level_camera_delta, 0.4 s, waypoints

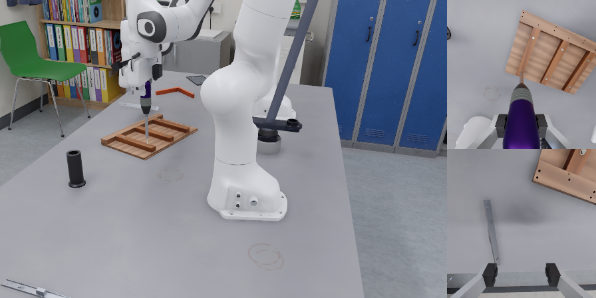R -335 526 1595, 0 100 0, -23 0 -97, 60. L -228 411 1253, 1 100 -1, 19 1 98, 35. Camera 632, 2 44 90, 100 -5 0

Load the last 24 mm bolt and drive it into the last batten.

R500500500 L500508500500500500466
